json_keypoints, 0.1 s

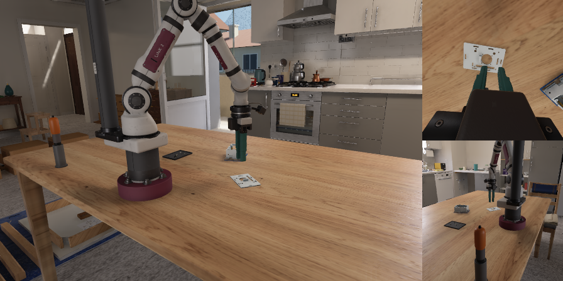R 253 -200 81, 1 0 -100, 50 86 1, 20. Camera -507 -701 372, 74 62 -25, 63 -77 -3
{"arm": {"points": [251.8, -200.5, 200.8, 242.6, -217.3, 80.7, 262.7, -182.8, 80.9]}}

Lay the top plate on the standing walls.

{"arm": {"points": [239.8, -209.5, 194.8, 228.8, -226.6, 74.9, 251.6, -193.7, 74.8]}}
